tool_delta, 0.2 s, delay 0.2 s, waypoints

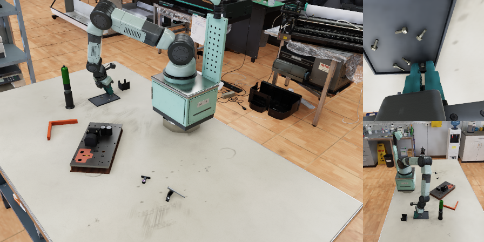R -362 913 1686, 23 91 35, -83 0 55, 10. Camera 933, 3 54 84, 100 -5 0

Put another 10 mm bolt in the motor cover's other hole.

R500500499499500498490
